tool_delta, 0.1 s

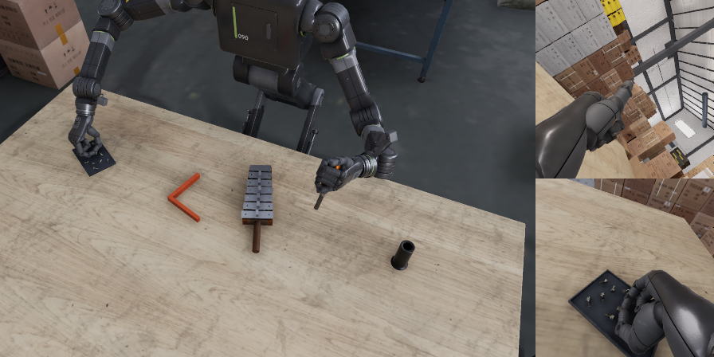R -587 1075 990, 28 94 -20, -58 -1 -81, 0, tips 18 38 106, 20 52 108, 7 45 65, -10 42 57, -21 41 52. L 115 773 699, -94 -24 22, 20 13 97, 0, tips 65 -95 79, 22 -39 73, 5 -35 68, -11 -35 68, -30 -50 76. Base. Camera 1083, 1 77 64, 100 -1 0

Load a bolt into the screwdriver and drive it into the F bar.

R504499495t500504498i501496498m500500500r500500500l501500500 L500500508497499499500t499499500i500500496m500498496r500498498l500500499 B500500500
